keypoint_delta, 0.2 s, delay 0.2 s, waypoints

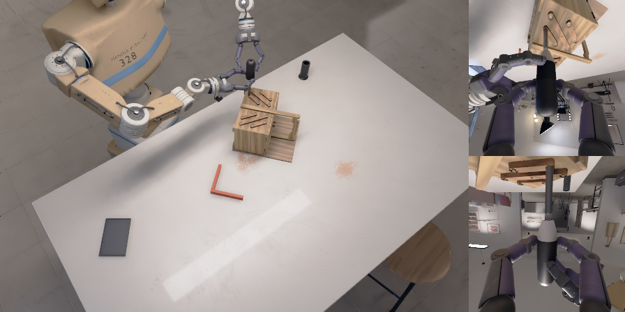R 62 1100 1089, 86 19 47, -47 -1 88, 28, tips 0 -22 146, 0 23 145. L 67 1061 1098, 11 75 -65, 99 1 17, 28, tips 0 22 145, 0 -23 146. Base. Camera 2135, 0 84 55, 100 0 0

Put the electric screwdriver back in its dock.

R499497500503499495499499503t500498500i500502500 L500499500484501498514502504t500473488i500541478 B500499500
